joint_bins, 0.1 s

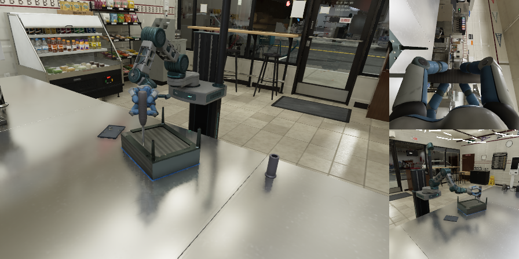R joints -8 2 47 109 -59 -48 -8, 767 290 1026, 76 65 -2, 46 -51 73, 45, tips 0 -33 155, 31 0 154, 0 31 154, -31 0 154. Torso joints 584. Base. Camera 1423 970 1358, -76 -50 -41, -57 82 5

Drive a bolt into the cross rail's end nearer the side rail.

127 128 130 125 128 127 129 47 128 128 128 128 129 128 128 128 128 128 128 128 128 128 128 128
